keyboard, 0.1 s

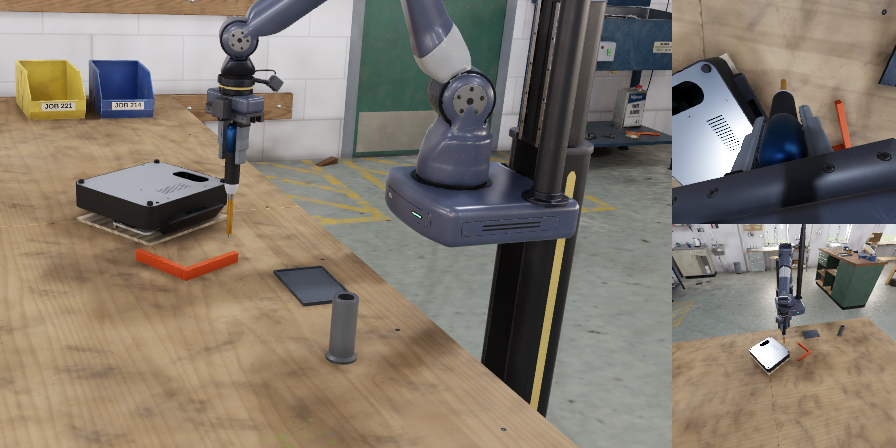R -161 494 1747, -1 100 -1, 76 0 -65, 35. Base. Camera 664, 3 33 94, 100 -8 0

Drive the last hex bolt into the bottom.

> r2 x35
